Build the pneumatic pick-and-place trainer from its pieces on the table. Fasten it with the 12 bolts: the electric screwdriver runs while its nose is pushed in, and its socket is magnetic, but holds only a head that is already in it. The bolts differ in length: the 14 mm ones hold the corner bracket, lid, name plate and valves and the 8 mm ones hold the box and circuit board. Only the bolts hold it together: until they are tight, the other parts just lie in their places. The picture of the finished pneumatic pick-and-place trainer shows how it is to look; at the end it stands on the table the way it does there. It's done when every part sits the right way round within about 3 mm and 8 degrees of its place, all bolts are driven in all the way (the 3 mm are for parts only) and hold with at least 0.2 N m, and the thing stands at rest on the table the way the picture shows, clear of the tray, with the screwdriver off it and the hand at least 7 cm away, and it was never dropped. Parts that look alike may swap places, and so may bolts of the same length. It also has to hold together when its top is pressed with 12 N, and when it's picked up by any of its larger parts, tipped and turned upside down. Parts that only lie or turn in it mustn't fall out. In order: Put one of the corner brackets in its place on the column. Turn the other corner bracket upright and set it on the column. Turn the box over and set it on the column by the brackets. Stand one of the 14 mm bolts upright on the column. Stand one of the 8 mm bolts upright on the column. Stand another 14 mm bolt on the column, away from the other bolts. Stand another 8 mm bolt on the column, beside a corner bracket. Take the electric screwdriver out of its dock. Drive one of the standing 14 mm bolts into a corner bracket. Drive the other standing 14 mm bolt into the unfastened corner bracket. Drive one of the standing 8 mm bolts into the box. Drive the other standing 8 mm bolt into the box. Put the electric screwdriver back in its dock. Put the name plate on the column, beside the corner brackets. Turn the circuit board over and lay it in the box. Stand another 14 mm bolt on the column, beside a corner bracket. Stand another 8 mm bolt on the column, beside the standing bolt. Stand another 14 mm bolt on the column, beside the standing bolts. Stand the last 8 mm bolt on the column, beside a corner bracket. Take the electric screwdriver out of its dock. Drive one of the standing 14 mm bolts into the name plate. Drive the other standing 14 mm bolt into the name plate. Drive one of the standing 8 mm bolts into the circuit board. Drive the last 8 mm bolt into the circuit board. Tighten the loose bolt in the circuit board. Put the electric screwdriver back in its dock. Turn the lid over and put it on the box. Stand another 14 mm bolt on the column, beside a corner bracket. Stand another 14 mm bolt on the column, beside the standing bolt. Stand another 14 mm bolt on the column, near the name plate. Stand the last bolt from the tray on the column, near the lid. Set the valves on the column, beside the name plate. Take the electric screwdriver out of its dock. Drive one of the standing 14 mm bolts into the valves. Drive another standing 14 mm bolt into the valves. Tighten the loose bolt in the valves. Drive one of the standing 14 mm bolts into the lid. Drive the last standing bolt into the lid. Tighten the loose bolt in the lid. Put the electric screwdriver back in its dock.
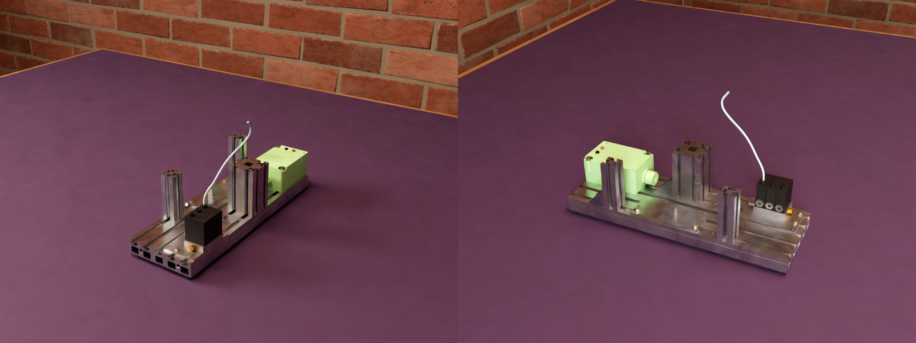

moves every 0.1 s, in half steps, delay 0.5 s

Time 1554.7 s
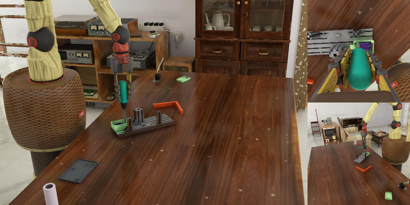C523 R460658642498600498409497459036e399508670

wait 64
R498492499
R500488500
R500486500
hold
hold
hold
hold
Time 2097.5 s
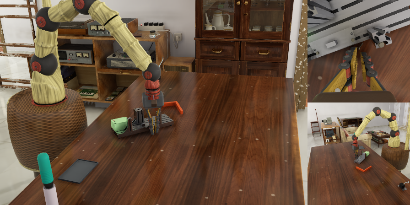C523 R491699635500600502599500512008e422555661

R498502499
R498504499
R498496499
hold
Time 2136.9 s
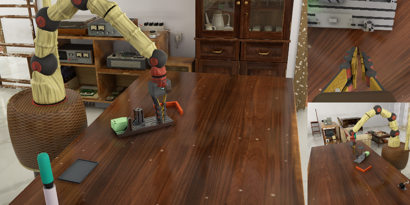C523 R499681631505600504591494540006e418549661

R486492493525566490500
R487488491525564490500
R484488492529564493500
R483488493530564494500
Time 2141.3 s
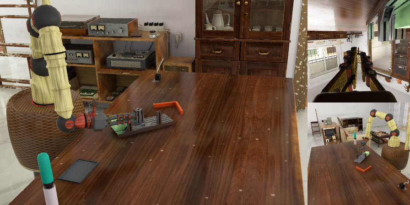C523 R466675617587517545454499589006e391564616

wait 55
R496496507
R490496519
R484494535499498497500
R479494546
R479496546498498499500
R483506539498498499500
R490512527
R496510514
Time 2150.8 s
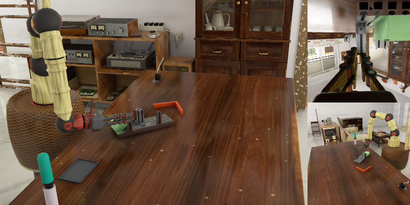C523 R462680629587517546453501588006e392567616

hold
hold
hold
R494496501
hold
hold
hold
R498498503
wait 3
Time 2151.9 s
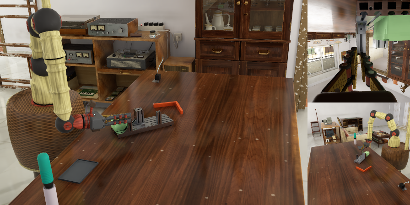C523 R461680629587517546453501588006e391567615

hold
hold
hold
hold
R498496503500500500515
R498496503500500500506
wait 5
R499498502
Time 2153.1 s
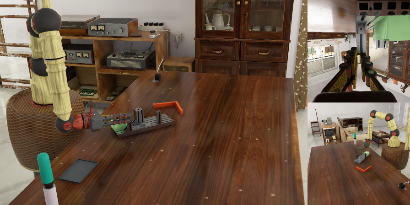C523 R461680629587517546453501588013e391567615

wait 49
R499496502
R495486497
R492474490500500500534
R492458490
R496446495
R502444501
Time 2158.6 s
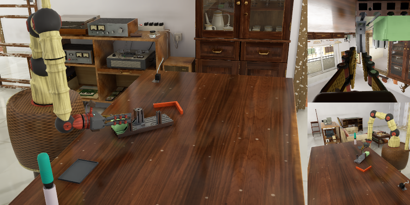C523 R461680629587516546453500588013e391567615

R502452504
R502470504
R499486502
hold
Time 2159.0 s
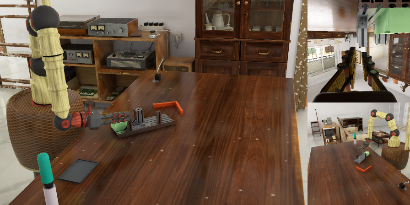C523 R460675627587517546453500588015e388561619

R499496502
hold
hold
hold
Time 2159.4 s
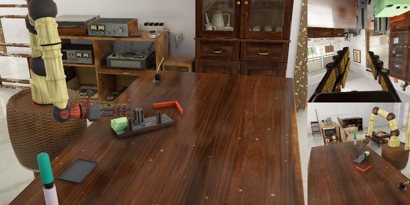C523 R460667627587517546453500588047e387556623

B500501500
B500508500
B500519500
B500532501
B500543501
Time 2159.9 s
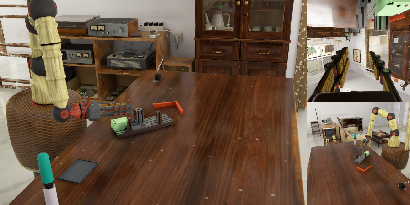C523 R461667627587516546453500588047e387556623

B500552501
B500560501
B499566502
B499569502
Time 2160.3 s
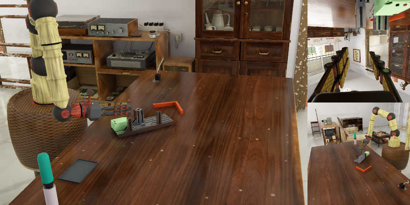C523 R462667633587516547453500588047e389555630

B500569501
B500567501
B499563501
B499556501
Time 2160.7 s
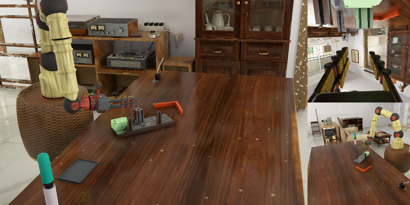C523 R470667657587516547453500588047e396555652

B500547501
B500537501
B500525501
B500512501
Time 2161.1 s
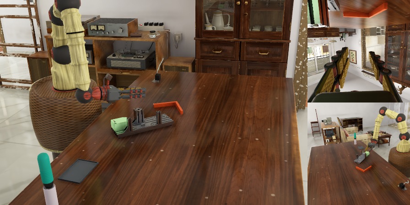C523 R477667680587517547452500588047e404556678

hold
hold
hold
hold
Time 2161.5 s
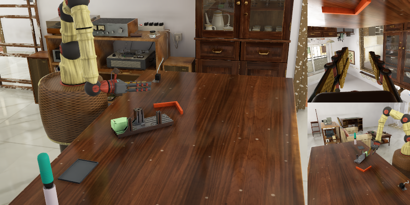C523 R482667698587517547452500588047e409556694

hold
hold
hold
hold
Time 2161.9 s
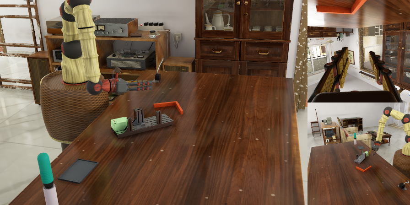C523 R482667699587516547452500588047e409556695

hold
hold
hold
hold
hold
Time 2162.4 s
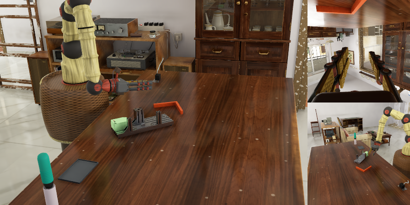C523 R483667700587516547452500588047e409556695

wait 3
R499498509494498498500
R501500520479496496500
R503502538463494495500
R504502555447490494500
R506500564436484491500
R506500567432480491500
R507500565432478491500
R506498564433476492500
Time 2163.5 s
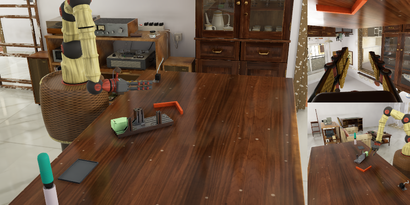C523 R483667702586519547451510586047e409553698

R506496564435474493500
R506496567437470494500
R508498568438466492500
R507500565440464494500
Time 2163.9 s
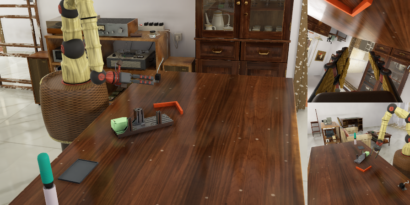C523 R485667715582535545444548567047e408544715

R506500564441464495500
R504498563443460496500
R505496561443458496500
R505496561445456497500
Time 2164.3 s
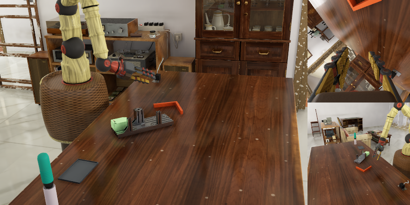C523 R487667728576551540437573526047e404537733

R505494561448454499500
R505494561450452500500
R505496561452450500500
R504498560454448501500
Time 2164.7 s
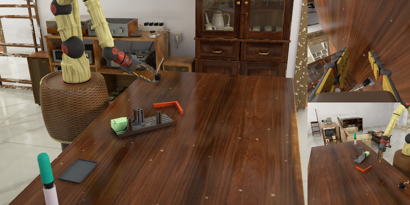C523 R488668742568564536440577477047e397533747

R504498560456446502500
R505500561457444503500
R509500563461442505500
R509498563462442506500
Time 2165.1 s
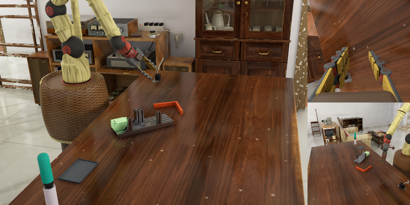C523 R490668758556578529459556428047e391531755

R506496564464440507500
R504496563467438507500
R505496561470436509500
R505496561471436512500
